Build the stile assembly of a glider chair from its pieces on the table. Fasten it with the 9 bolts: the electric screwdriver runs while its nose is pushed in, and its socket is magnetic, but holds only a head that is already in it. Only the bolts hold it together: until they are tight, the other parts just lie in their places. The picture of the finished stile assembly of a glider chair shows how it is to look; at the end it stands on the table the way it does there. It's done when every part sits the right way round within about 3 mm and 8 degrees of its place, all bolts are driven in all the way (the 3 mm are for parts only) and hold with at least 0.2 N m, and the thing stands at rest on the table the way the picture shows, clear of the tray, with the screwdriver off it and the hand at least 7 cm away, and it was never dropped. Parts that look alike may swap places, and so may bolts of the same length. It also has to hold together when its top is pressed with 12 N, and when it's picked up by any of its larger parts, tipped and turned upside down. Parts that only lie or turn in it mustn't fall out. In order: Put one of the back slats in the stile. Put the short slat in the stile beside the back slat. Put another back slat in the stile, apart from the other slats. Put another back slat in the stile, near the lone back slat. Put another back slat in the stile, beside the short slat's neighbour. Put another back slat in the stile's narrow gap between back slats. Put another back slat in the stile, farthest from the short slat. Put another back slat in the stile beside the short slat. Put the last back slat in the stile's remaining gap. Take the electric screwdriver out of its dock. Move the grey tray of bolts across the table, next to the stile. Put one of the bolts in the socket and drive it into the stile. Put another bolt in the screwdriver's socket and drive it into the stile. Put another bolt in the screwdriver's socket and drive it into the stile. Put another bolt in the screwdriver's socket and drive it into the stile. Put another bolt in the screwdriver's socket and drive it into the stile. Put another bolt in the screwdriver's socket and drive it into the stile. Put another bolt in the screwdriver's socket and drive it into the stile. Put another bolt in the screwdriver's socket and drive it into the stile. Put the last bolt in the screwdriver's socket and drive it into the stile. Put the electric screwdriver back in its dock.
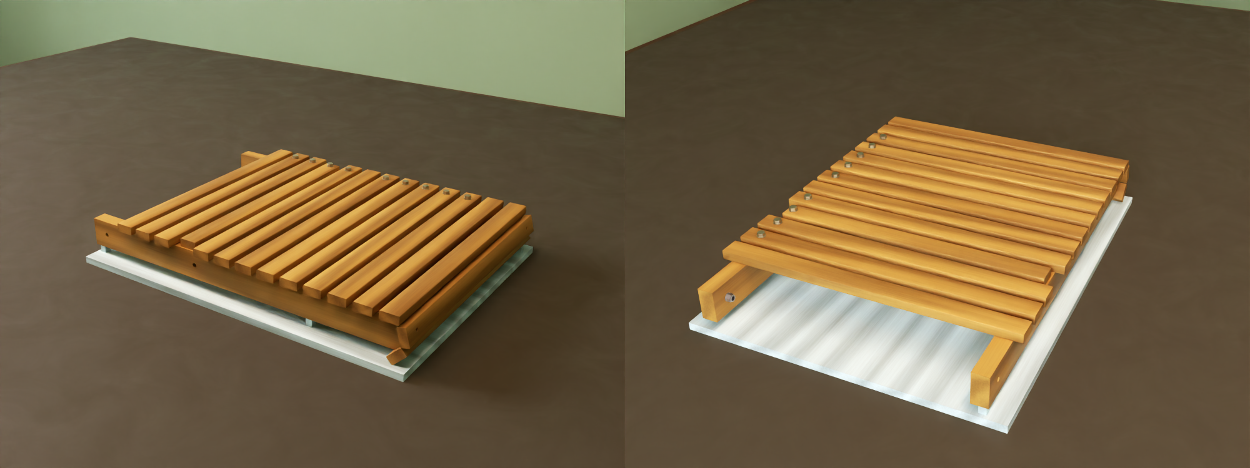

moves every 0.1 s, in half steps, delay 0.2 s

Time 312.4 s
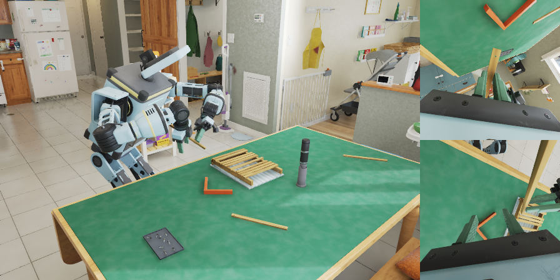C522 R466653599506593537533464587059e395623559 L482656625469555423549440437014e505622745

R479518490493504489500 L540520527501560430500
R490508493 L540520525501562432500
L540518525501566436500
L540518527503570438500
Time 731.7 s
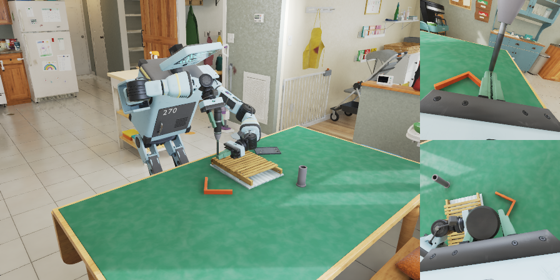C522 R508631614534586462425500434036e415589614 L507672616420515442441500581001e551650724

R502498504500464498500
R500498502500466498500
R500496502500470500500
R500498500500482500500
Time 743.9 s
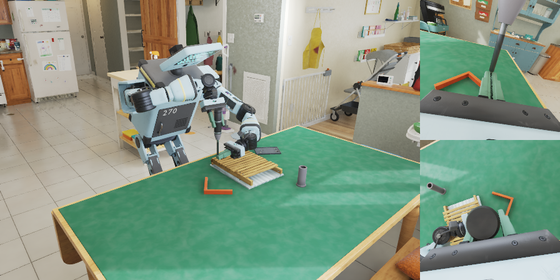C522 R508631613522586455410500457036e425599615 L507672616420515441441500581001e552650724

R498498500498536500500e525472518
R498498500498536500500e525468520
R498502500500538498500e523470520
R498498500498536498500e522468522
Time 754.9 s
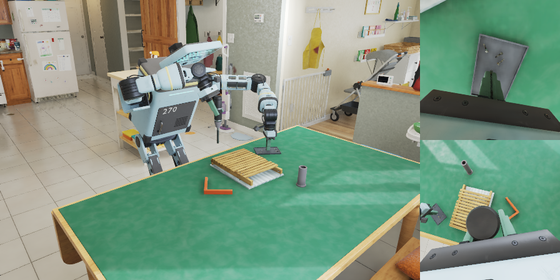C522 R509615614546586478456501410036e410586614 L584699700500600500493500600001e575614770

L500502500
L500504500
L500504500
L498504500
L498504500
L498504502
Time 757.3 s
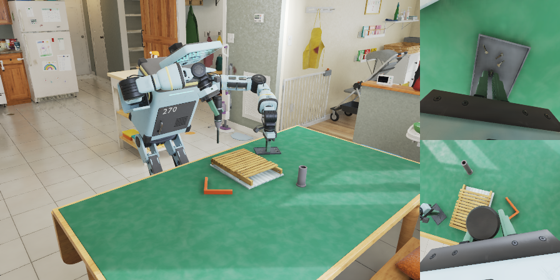C522 R509615614546586478456501410036e410586614 L584701700500600500493500600010e575615770

L498490502500500500507
L498492502
L498494500500500500510
hold
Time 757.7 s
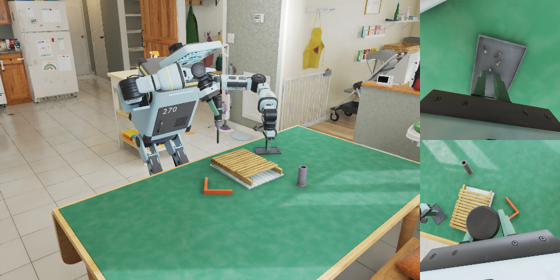C522 R509615614546586478456501410036e410586614 L584698700500600500493500600017e575614771

L500498498500500500505
hold
L500498500
hold
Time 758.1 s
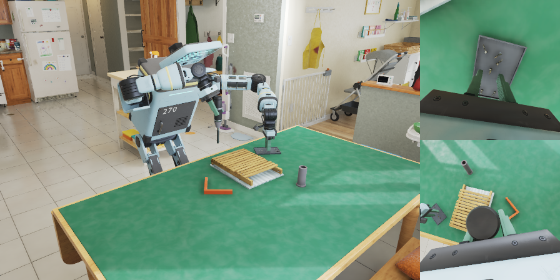C522 R509615614546586478456501410036e410586614 L584698700500600500493500600032e575614771

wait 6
L500500500500500500509
hold
L500500500500502498514
hold
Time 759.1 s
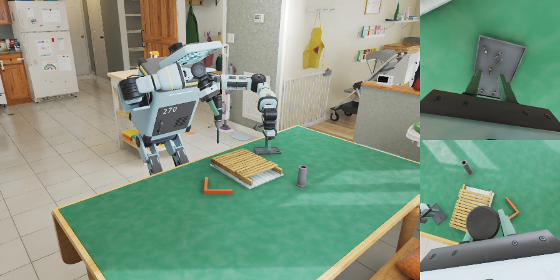C522 R509615614546586478456501410036e410586614 L584698700500600500493500600041e575613771

hold
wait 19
L502500500502500500460
L504500500502504500460
L504502500500506502463
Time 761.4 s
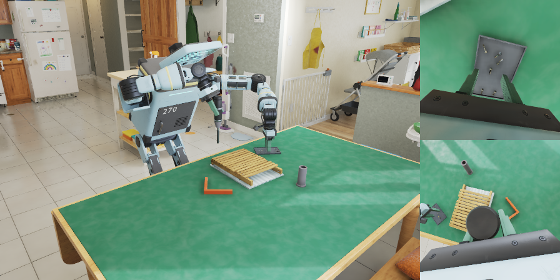C522 R509615614546586478456501410036e410586614 L584698700501600500494500600050e575613771

L502504500
L500506500
hold
L500504502
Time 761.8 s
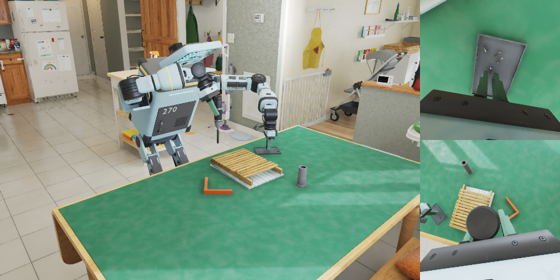C522 R509615614546586478456501410036e410586614 L584698700500600500496500600008e575614770

L500504502
L500504502
L500504500
L500506500
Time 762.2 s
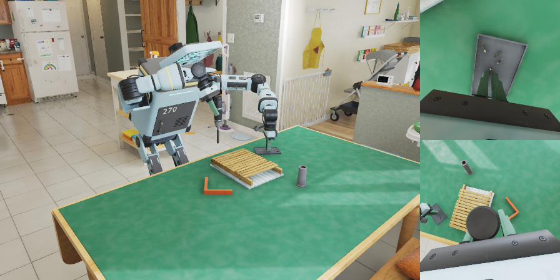C522 R509615614546586478456501410036e410586614 L584699700500600500496500600008e575614770

hold
L500504500
L500504500
L500506500
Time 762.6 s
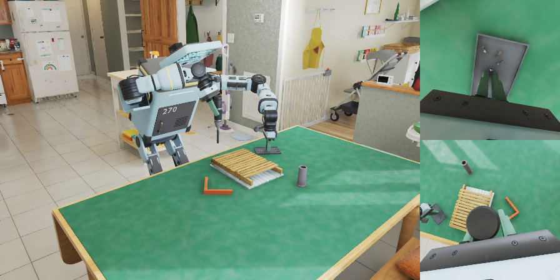C522 R509615614546586478456501410036e410586614 L584700700500600500496500600008e575615770

L500504500
L500504500
L500504500
L500500500
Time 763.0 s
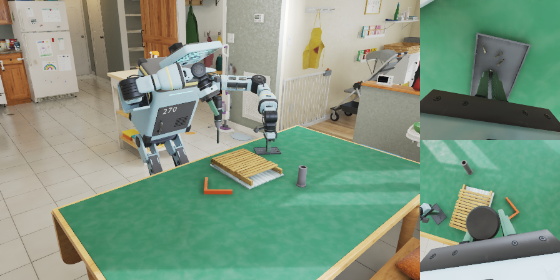C522 R509615614546586478456501410036e410586614 L585701700500600500496500600008e575615770

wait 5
L500500500500500500492
hold
hold
hold
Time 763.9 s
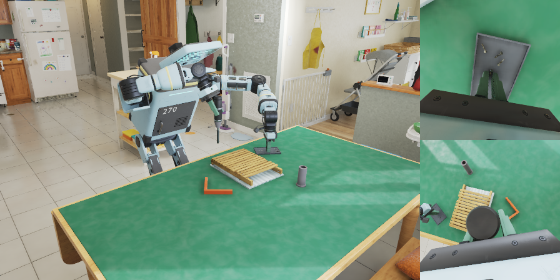C522 R509615614546586478456501410036e410586614 L585701700500600500496500600002e575615770

hold
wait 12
L498494500
L498486500
L498470500
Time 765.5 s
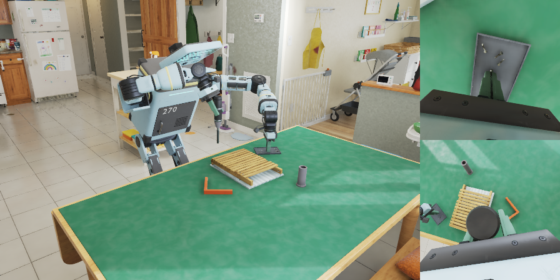C522 R509615614546586478456501410036e410586614 L585701700500600500496500600002e575615770

L494460496500498502500
L483450483495496508500
L470444470491494511500
L455444455489492517500
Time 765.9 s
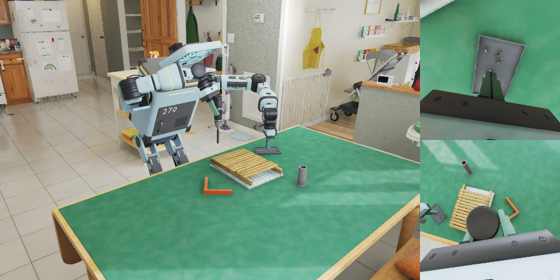C522 R509615614546586478456501410036e410586614 L583694699499600500495500600002e575612771

L444444442486488525500
L437444433484488529500e500490478
L435444431482486529500
L435446429484486529500
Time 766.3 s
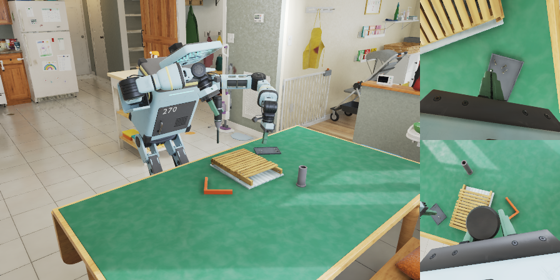C522 R509615614546586478456501410036e410586614 L575684690487599491489507599002e575611769

L435450431484488531500
L433460429484488533500
L431466425483486535500e497510464
L427472423485486535500
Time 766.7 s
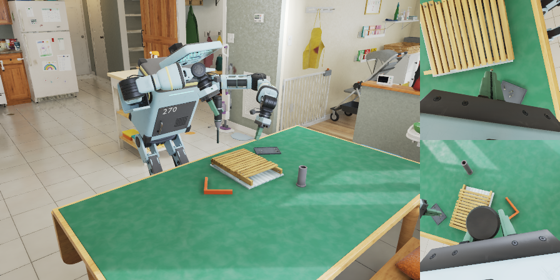C522 R509615614546586478456501410036e410586614 L561672675468592477477515596002e574610764

R498500500 L425476424485488535500
L425480422485488537500
L428482421485488539500
L429490423487488537500e484540451
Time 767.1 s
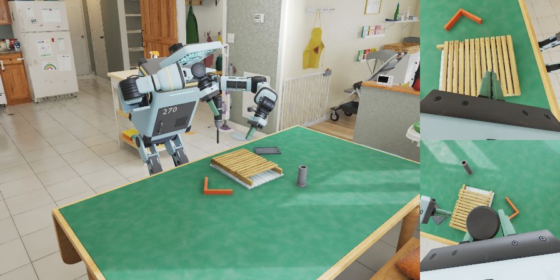C522 R509616614546586478456501410036e410586614 L546666658449578464463518591002e573614755

R498498502 L427498423487490537500
L427508425487492537500
L431520427489492537500
R500498500 L435524429489492537500
